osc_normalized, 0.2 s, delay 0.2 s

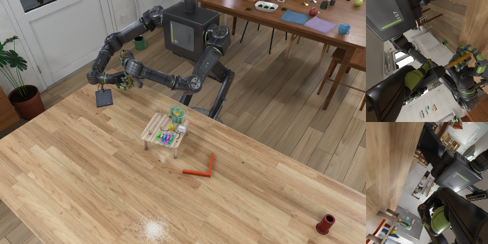R 451 -92 907, 9 99 -11, -100 10 1, 0, tips 18 40 106, 19 53 108, 7 44 69, -10 41 61, -22 40 55. L 463 -146 1059, 20 -93 -29, 98 19 7, 0, tips 65 -96 79, 21 -30 73, 5 -28 61, -11 -27 55, -27 -34 64. Base. Camera 1253 895 1890, -55 -43 -71, -60 80 -2

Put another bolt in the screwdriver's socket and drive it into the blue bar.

[0.000, 0.000, 0.000, 0.002, 0.000, -0.004, 1.00, 0.000, 0.000, 0.000, 0.000, 0.000, 0.000, 0.000, 0.000, 0.000, 0.000, 0.000, 0.000, 0.000, 0.000, 0.000, 0.000, 0.000, 0.000, 0.000, 0.000, 0.000, 1.00, 0.000, 0.000, 0.000, 0.000, 0.000, 0.000, 0.000, 0.000, 0.000, 0.000, 0.000, 0.000, 0.000, 0.000, 0.000, 0.000, 0.000, 0.000]
